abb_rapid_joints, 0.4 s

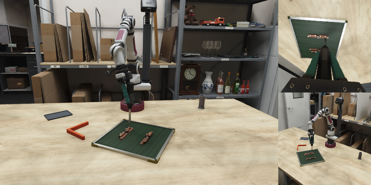R joints 19 16 115 8 55 -106, 365 -49 938, 16 25 -95, -84 54 0, 33. Camera 1264 -126 1212, -96 13 -25, 13 99 2
MoveAbsJ [18.7,16.1,114.5,8.3,55.4,-106.2], vmax, fine, tool0;
g_MoveTo 32.7;

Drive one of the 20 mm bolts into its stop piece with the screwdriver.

MoveAbsJ [19.1,16.2,115.1,8.8,54.9,-106.9], vmax, fine, tool0;
g_MoveTo 1.4;
